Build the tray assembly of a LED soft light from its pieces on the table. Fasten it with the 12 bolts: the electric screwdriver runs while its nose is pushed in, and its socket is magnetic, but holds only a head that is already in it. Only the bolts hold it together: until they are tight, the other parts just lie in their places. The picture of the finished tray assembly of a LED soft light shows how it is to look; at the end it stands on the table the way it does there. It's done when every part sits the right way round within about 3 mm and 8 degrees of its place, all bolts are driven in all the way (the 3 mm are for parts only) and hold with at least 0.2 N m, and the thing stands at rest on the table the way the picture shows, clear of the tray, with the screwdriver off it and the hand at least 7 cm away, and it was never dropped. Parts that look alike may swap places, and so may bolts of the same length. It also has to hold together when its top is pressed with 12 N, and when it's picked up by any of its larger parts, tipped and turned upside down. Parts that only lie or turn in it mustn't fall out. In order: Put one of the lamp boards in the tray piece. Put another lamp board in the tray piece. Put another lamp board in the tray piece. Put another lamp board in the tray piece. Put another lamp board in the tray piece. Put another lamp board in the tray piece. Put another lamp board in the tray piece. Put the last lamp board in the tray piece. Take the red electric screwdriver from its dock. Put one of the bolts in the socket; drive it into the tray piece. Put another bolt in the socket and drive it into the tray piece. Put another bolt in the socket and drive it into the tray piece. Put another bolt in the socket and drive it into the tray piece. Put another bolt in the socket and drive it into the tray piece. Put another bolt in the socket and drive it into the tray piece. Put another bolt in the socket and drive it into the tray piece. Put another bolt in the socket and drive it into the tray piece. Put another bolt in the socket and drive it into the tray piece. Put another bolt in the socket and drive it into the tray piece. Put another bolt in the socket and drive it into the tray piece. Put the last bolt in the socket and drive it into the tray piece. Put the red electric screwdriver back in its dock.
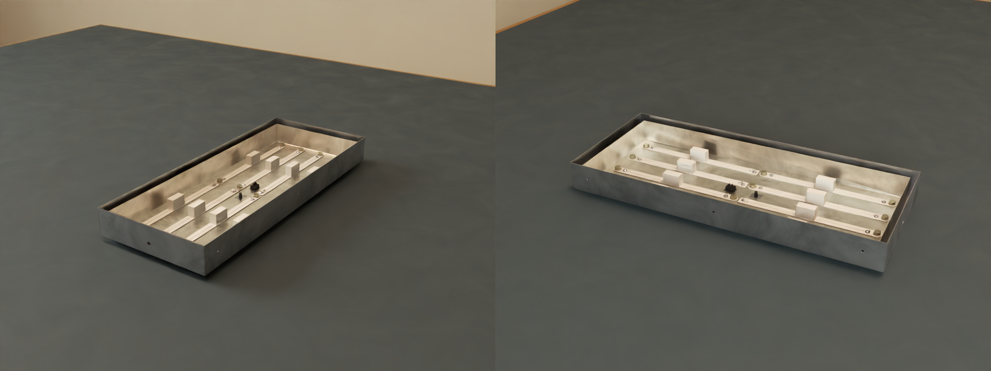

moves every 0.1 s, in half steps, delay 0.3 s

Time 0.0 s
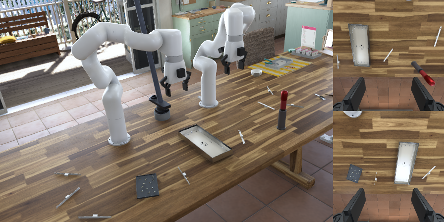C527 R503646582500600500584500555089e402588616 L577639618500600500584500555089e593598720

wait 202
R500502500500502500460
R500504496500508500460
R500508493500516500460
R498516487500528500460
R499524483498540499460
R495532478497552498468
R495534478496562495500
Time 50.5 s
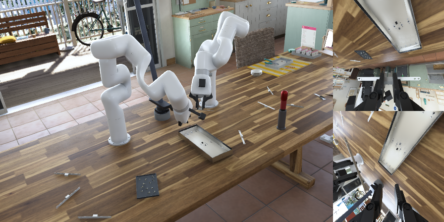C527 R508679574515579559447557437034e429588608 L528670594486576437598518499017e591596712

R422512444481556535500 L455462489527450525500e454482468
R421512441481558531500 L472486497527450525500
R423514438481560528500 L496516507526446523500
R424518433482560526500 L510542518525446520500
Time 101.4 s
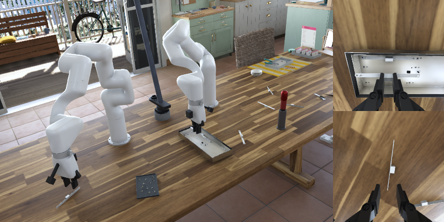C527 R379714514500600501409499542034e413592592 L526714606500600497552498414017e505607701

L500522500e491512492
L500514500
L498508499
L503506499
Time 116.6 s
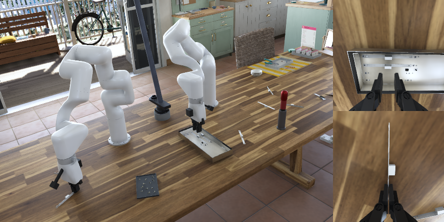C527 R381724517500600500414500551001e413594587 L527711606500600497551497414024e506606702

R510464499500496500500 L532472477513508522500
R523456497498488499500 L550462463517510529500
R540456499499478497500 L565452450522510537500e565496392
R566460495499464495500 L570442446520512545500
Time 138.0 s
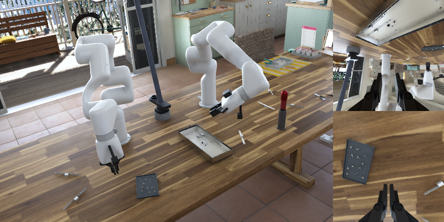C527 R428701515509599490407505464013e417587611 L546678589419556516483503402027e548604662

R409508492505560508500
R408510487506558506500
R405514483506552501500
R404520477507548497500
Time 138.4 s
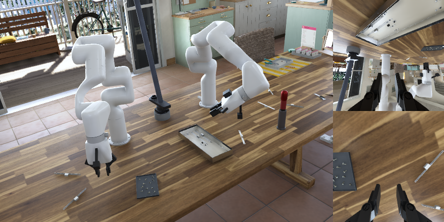C527 R412703514500600492400500503034e416587608 L546678589419556516483503402027e548604662

R412526480508542495500
R431530482507532497500
R449530488504524498500
R468528495503516499500
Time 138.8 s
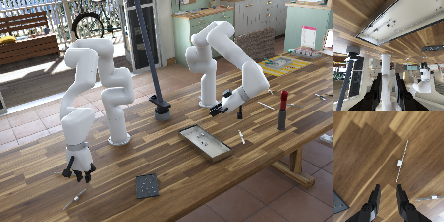C527 R392707510499600498408500538034e415590597 L546678589419556516483503402027e548604662

R486520496499508502500
R496514500499504502500
R499510502
hold
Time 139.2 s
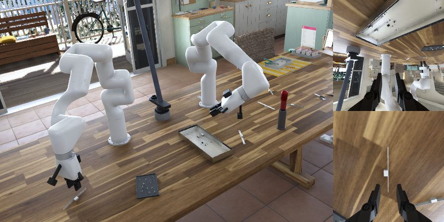C527 R384712508500600501413500550034e414593591 L546678589419556516483503402027e548604662

R501500498
hold
hold
hold
hold
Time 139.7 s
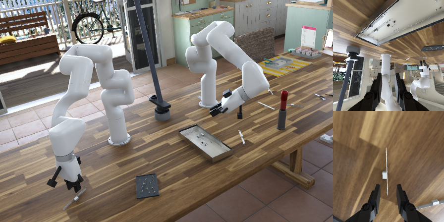C527 R384714508499600500414499551034e414593589 L546678589419556516483503402027e548604662

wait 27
R500500500500500500479
R503504507
R509510512
R515520521500498500500
R518528527
R515534525
R513532517
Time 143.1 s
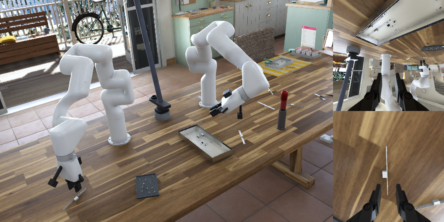C527 R385715510499600500414499551022e414593590 L546678589419556516483503402027e548604662

R508526510500498500500
R502520504
R500512500
R500506500
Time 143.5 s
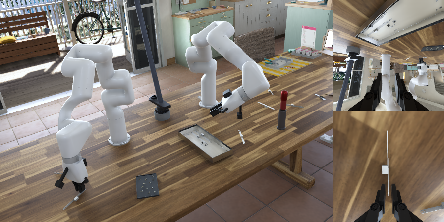C527 R389722514499600501413499550013e414593588 L546678589419556516483503402027e548604662

hold
R500500500500500500487
R500500500
hold
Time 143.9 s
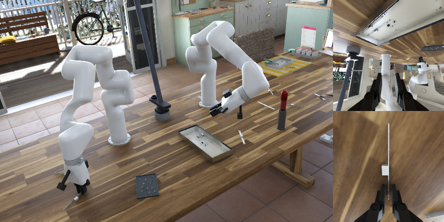C527 R389724515499600500413499549013e414594587 L546678589419556516483503402027e548604662

hold
hold
hold
hold
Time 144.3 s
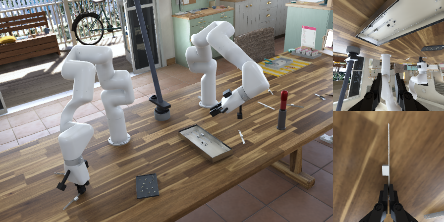C527 R389724515500600500413499549002e414594587 L546678589419556516483503402027e548604662

hold
hold
hold
hold
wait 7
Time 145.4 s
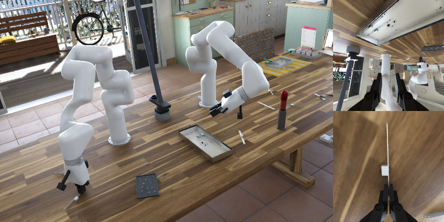C527 R389724515499600500413499549002e414594587 L546678589419556516483503402027e548604662

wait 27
R500498500
R500492500 L499498502502496497500
R502480501 L497496505501488491500
R504468500 L494490510500480484500
R513460501501498498500 L491488515499470478500
R530456504503496495500 L489484519498460476500
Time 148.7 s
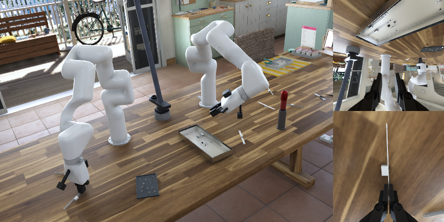C527 R389722515500600500413499549002e414593589 L546678589420558513487504401027e547602665

R551456505504492493500 L492486521500450472500
R575462508505488491500 L489492519505446473500
R591470508504486489500 L486496512504446477500
R600476509504484489500 L485492505502452480500
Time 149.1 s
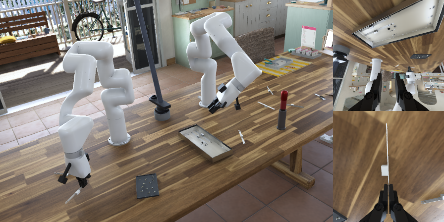C527 R395713515503600502412501547002e415590596 L544675593430571492516504401027e552589690

R602478510504484486500 L489486503499462486500
R603476511504484486500 L495490501498474492500
R601472514503486488500 L496496502499486495500
R602472517503486488500 L497498501499494497500
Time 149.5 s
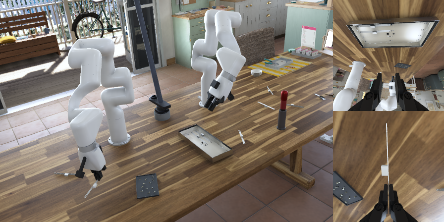C527 R416707517510599505407508536002e417589602 L542673595447580472549502413027e572589711

R603474520501486487500
R599476525502486485500
R597474533502484485500
R592478546502484485500
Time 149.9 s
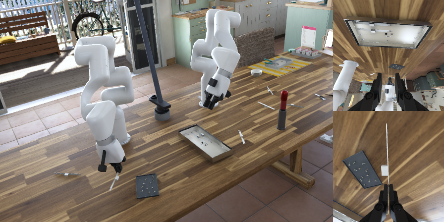C527 R438702521519598509405516526002e419588607 L541673595451581468555501416027e572589714

R593480556502484485500
R587482557503484483500
R589480558504482481500
R592482557504482481500
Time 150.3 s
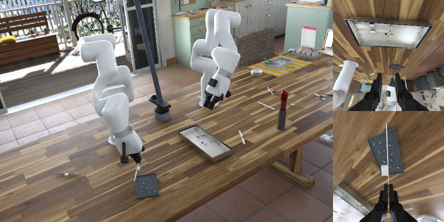C527 R456697529527596512404525516002e419587611 L541673595451581468555501416027e572589713

R592484553504482481500
R596486553503480479500
R588484551503480479500
R583486557504480477500
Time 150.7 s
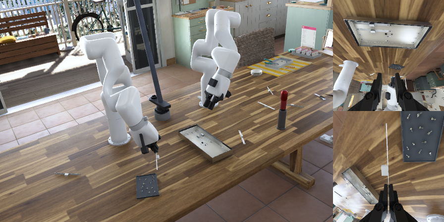C527 R476693541537591519407537505002e419587616 L541673595451581468555501416027e572589713

R577486562503480476500
R568488569502482473500
R563488578502482473500
R558488579502482473500
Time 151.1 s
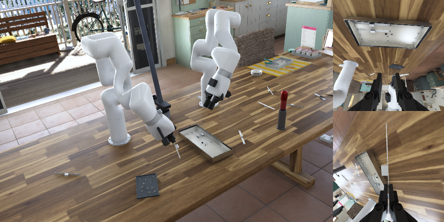C527 R497690555548583529415553491002e420587617 L541673595451581468555501416027e572589713

R557486583502482473500
R554486584500484472500
R553488586499484474500
R549488581499486474500
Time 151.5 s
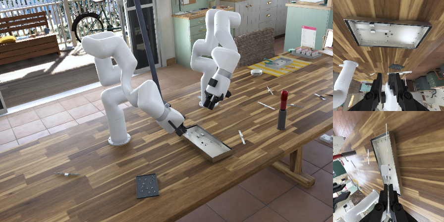C527 R511687572559572537429568480002e419587620 L541673595451581468555501416027e572589713

R548486580500488477500
R538488565500490481500
R527492549499494486500
R516494535499496490500
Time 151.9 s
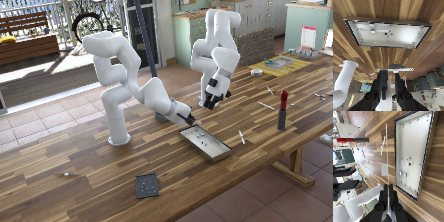C527 R521684588566561543444579474002e418587622 L541673595451581468555501416027e572589713

R508496521499498495500
R504498509
R501502503501500498500
R500500500
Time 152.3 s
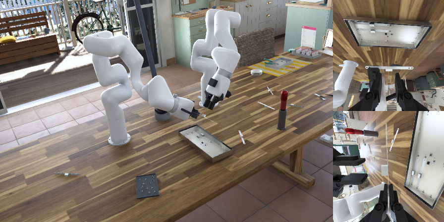C527 R526683599570555546453583470002e417587624 L541673595451581468555501416027e572589713

hold
hold
hold
hold
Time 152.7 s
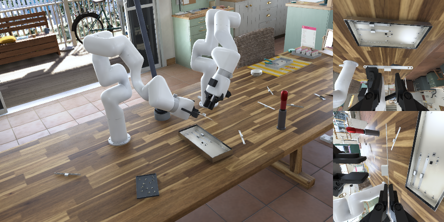C527 R526683599570554546454584471002e417587623 L541673595451581468555501416027e572589713

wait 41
L498502499
L494506499501500498500
L487512495500498496500
L478520489
L476526490500498496500
L481524489
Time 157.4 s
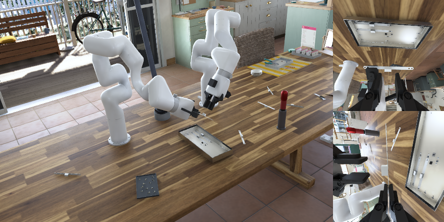C527 R526683599570554546454584471002e417587623 L540674595451581468555500417027e571588712

L486518492
L492514493
L495508497
hold
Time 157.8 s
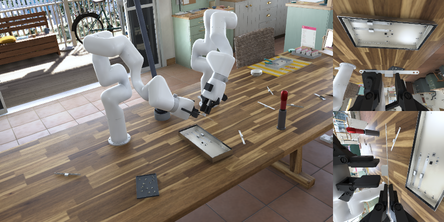C527 R526683599570554546454584471002e417587623 L536679592454583468556499417027e567588707

hold
L500502500500500500482
hold
L500500500
